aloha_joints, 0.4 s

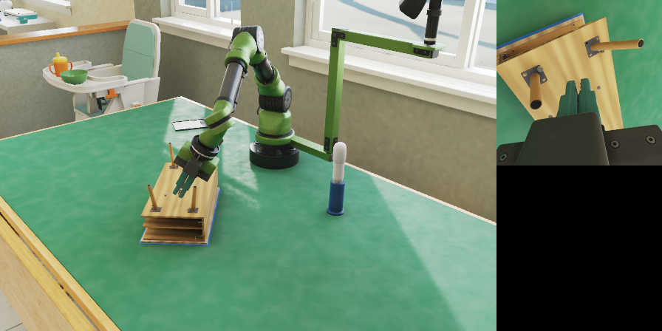R joints -24 39 11 82 -62 74 -7, 491 171 118, 30 -38 -87, 55 -68 48, 6. Camera 1105 1139 717, -59 -68 -42, -76 66 0
[-0.412, 0.678, 0.191, 1.430, -1.081, 1.299, -0.130, 0.06]

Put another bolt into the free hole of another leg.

[-0.252, 0.865, 0.335, 1.036, -0.950, 1.555, -1.094, 0.00]
